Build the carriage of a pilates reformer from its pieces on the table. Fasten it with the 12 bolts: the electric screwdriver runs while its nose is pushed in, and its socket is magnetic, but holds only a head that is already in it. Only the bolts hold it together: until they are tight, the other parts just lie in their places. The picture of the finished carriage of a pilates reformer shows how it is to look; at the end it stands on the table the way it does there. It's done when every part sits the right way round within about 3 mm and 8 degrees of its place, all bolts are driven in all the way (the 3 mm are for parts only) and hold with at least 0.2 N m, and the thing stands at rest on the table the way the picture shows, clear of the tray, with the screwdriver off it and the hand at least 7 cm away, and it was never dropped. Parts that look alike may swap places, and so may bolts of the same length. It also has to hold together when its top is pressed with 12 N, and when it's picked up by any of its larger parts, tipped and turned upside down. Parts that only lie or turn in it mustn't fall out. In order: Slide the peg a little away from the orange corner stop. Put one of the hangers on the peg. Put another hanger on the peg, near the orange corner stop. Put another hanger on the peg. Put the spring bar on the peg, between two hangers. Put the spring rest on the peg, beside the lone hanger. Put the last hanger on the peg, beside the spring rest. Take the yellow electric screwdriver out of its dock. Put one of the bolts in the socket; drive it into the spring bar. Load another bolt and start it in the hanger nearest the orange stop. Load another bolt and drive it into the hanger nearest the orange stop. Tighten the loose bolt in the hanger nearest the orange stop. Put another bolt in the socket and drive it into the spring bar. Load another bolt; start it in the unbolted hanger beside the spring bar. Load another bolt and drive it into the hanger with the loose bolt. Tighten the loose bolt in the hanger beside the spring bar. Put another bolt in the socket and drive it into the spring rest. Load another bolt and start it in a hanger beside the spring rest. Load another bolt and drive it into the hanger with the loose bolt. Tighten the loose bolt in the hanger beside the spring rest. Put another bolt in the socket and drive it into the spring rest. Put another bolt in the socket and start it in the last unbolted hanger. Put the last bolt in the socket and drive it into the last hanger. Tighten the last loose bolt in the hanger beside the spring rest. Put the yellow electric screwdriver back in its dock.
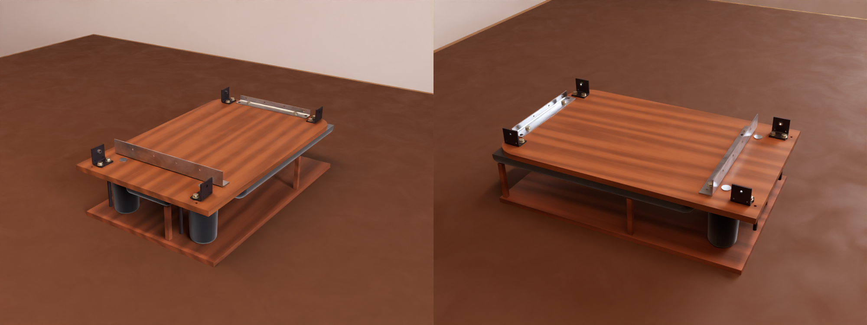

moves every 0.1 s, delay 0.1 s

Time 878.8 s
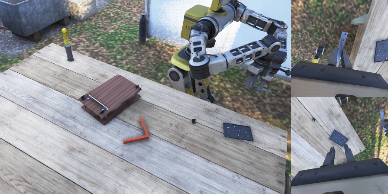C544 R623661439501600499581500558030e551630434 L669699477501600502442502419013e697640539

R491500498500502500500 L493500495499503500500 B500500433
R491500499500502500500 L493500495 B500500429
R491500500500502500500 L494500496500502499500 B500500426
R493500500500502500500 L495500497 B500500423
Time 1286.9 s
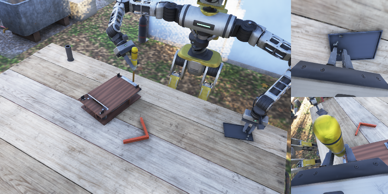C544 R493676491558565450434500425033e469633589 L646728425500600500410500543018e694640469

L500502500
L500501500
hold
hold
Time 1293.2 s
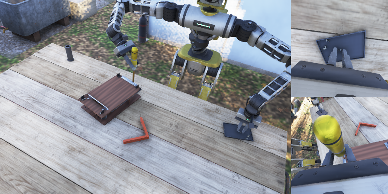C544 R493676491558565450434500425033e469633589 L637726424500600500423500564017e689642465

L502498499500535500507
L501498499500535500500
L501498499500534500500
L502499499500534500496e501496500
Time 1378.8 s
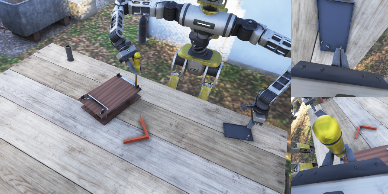C544 R497679483558564449434500425033e468634582 L649723429500600500527500596002e698637473

R500500500
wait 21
R500500500
R500501500
R500503501
R501505501
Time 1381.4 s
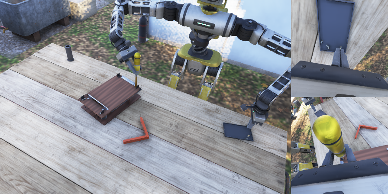C544 R497680483558564449434499425033e468634582 L649723429500600500527500596002e698637473

R501505501
R501504500
hold
hold
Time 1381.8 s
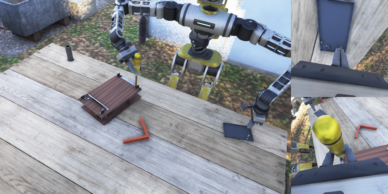C544 R497680483557564449434499425033e468634582 L649723429500600500527500596002e698637473

hold
hold
hold
hold
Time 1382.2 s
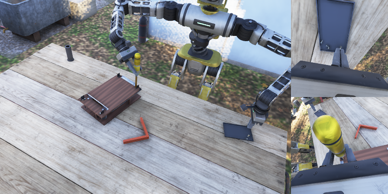C544 R497680483557564449434499425033e468634582 L649723429500600500527500596002e698637473

hold
R501502500
R500501500
R501500500
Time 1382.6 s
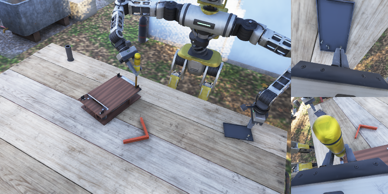C544 R497680483558564449434499425033e468634582 L649723429500600500527500596002e698637473

R501500500
hold
hold
hold
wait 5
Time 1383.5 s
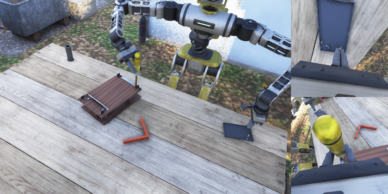C544 R497680483557564449434499425033e468634582 L649723429500600500527500596002e698637473

hold
hold
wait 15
R500500500500498499500
R501499501500495499500
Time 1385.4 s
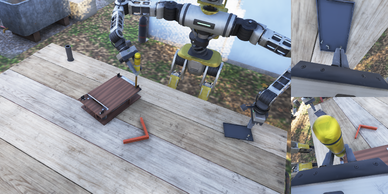C544 R497680483558564449434499425033e468634583 L649723429500600500527500596002e698637473

R501499501501495500500
R501498500
hold
R500497500500500499500
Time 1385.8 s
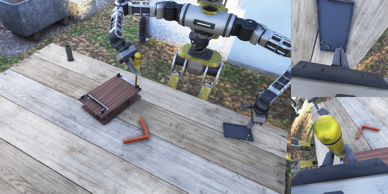C544 R497680483560564453438499421033e467634581 L649723429500600500527500596002e698637473

R500496500
hold
R500496500
R499497500
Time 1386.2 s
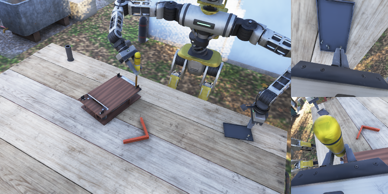C544 R497679483561564453439500421033e467634581 L649723429500600500527500596002e698637473

R499498500
hold
hold
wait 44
R500495500e500495500 L494499501500500501500
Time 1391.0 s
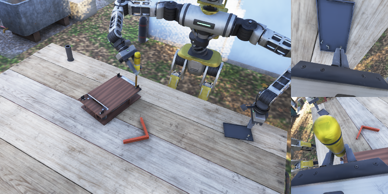C544 R497679483561564453438500421033e467634581 L649723429500600500527500596002e698637473

R501490500 L483497503500498504500
R501486500 L471494506500497507500
R501485501 L460491509500496510500
R504486496501503499500 L453489510499495512500
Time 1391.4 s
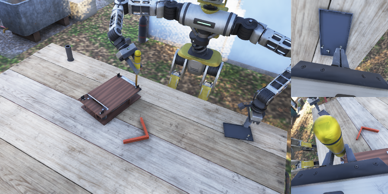C544 R498674483560564452438500421033e467632581 L639721431493600500524502597002e696637471

R510490488502506497500 L452488511500495513500
R518491479504511494500 L451488511500495513500
R524490471505516491500 L451488511501495513500
R528488468505519490500e498495478 L451488511501495513500
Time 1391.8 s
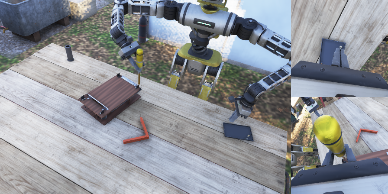C544 R503670477558563448429508430033e467632576 L618716435474597498515506599002e692639467

R529488468505519489500 L452489511501495513500
R529488468505519488500 L453490510501496512500
R529489468505519488500e501489470 L453490508501496512500
R529488467504518488500 L453489508501496513500e483509487
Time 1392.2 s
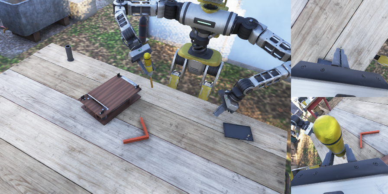C544 R516665462552558437415526454033e467629564 L597711439457590497507507599002e685641462

R529489466504518487500e505483463 L453490509502495513500
R527493467504517487500 L453490510502495513500
R524493470502515488500e510481466 L452486510502496513500
R520502482501511491500 L453488512502496512500e477514488
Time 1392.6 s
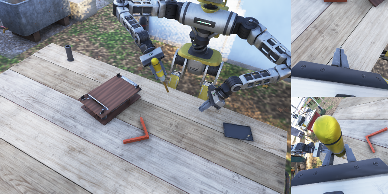C544 R527662449546554429413543476033e468623552 L578706443442581496500505600002e679644459

R515508493 L454488511502496512500
R510511499 L460488510502497511500
R507511501 L470492508502498509500
R505507501 L481494505501499505500
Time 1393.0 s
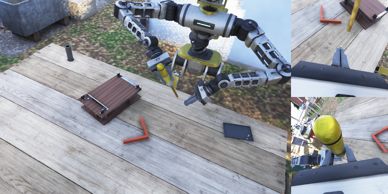C544 R535665445543551425415550485033e471624544 L557701448428569495494501600002e667652454

R503504501 L491495502
R501502501
L501499500
L501499500
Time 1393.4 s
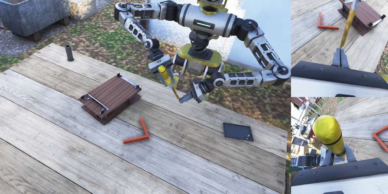C544 R536667445543551425415550485033e471626544 L553699448426567495493500600002e666652454

hold
hold
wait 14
L499499500
L498497501
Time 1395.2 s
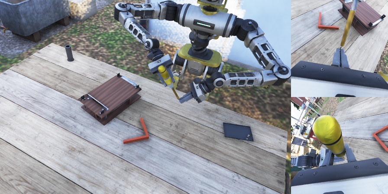C544 R536667445543551425415550485033e471626544 L553699448426567495493500600002e666652454

L498496501
L499496501500500501500
L499497501
L498497501
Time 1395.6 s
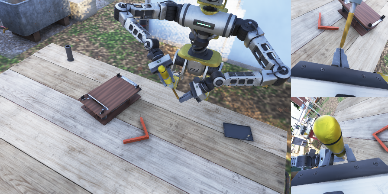C544 R536667445543551425415550485033e471625544 L553698449426567495493500600002e665652454

L497497501
R501501500 L497496500
L497495500
L496493500
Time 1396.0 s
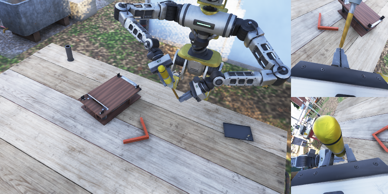C544 R536667445543551425414549485033e471625544 L552698449426567495493500600002e665652453

L495491500500500501500
L494490501
L495492501
L495493501
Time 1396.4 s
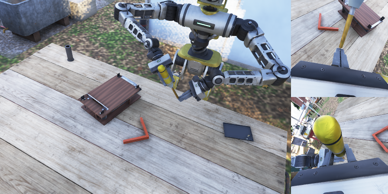C544 R535666445543551425414549485033e471625544 L551696449427568495492500600002e664651453

hold
hold
L498496500
L499499501
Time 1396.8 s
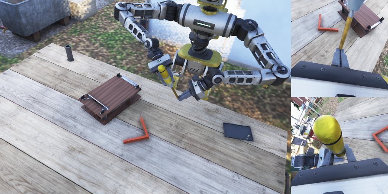C544 R535667445543551425414549485033e471625544 L551696449427568495493500600002e663651453

L500501501
L500501501
L500500501
hold
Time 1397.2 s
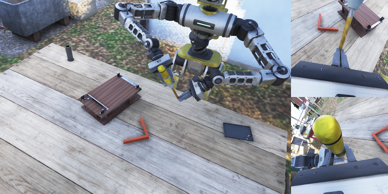C544 R536667445543551425414549485033e471625544 L551697449426567495493500600002e664652453

hold
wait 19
L498499501500500501514
L498499501500500501507
L499500500
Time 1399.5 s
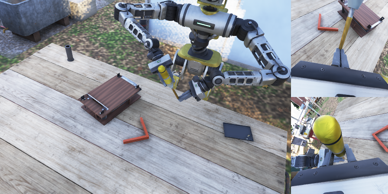C544 R536667445543551425414549485033e471626544 L551696449426567495493500600016e664652453

R500499500500500500500 L501501500
hold
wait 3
L502500500
L505497500
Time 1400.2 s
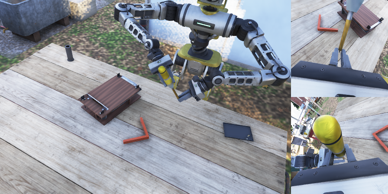C544 R536668445543551426415550485033e471626543 L551696449426567495493500600010e664652453

L507495500
L507493500e506492500
R495500503500499503500 L510494499500500499500
R491498510499495504500 L518500495503498496500
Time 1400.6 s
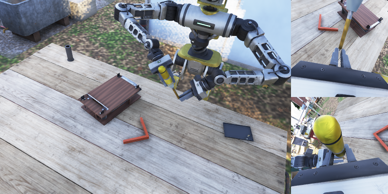C544 R536668445543551426414550485033e471625544 L554694449426567495492500600008e667649454

R485497518498492507500 L526505492506495494500
R480497524498490509500 L533508490507493492500
R477497528497488510500 L538510489508492491500
R473497532496485512500 L542510488509490490500
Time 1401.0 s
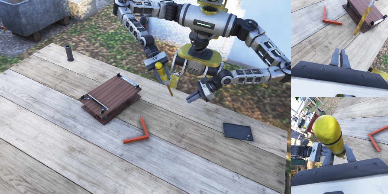C544 R528667453546554430412539473033e468622556 L566697445433574495484492598008e676646457

R470499535496483513500 L545510486509489488500
R469499537495482512500 L547509485509488487500
R469499537495482511500 L548509484508488487505e518487510
R468499537495482511500 L550510484508487487500
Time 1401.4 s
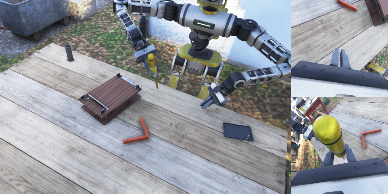C544 R515666469552559438416520449033e467628574 L587701439448585496465483592008e685642462

R468500537495482511500 L552511483507487488500
R471503533495484510500 L551512484506487487497
R476507527495486508500 L550510485506487487500
R484512516497491505500 L550509484505486487500
